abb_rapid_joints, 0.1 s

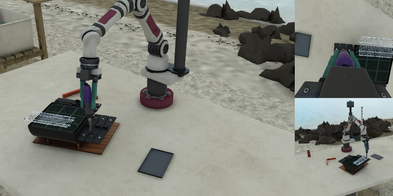R joints -6 31 80 -12 65 -40, 503 71 225, 22 10 -97, 43 -90 0, 29. Camera 1178 902 839, -68 -55 -49, -64 77 1
MoveAbsJ [-5.9,30.6,80.4,-12.2,65.1,-39.8], vmax, fine, tool0;
g_MoveTo 29.0;

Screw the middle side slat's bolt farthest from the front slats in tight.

MoveAbsJ [-5.9,30.7,80.7,-12.0,64.6,-39.7], vmax, fine, tool0;
g_MoveTo 0.0;
